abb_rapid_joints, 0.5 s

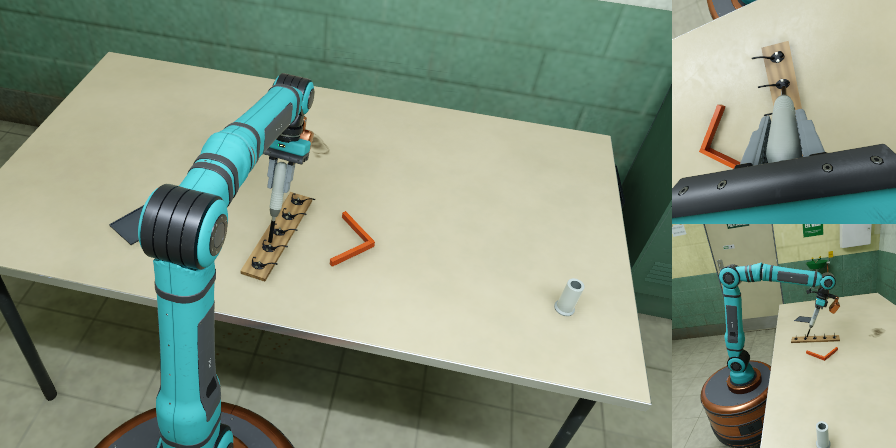R joints -21 5 99 1 98 4, 581 205 167, -36 -11 -93, -30 96 0, 30. Base. Camera -300 -555 1199, 59 39 -71, 60 -80 5
MoveAbsJ [-20.9,5.1,99.2,1.3,98.0,3.7], vmax, fine, tool0;
g_MoveTo 29.8;
Set_base [0.0,0.0,0.0];

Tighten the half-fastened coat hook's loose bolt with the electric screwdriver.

MoveAbsJ [-21.4,-2.4,102.2,0.4,87.1,4.2], vmax, fine, tool0;
g_MoveTo 1.2;
Set_base [0.1,0.0,0.0];
